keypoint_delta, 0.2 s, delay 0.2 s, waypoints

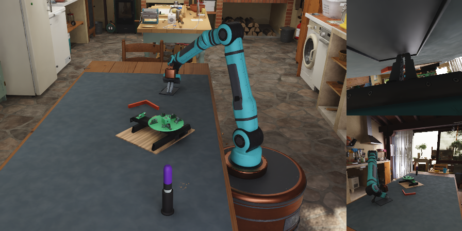R -17 828 2119, -16 66 -74, 98 0 -21, 6. Base. Camera 846, 0 43 90, 100 -1 0

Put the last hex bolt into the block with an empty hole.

R500447476506501499494501502 B500500500
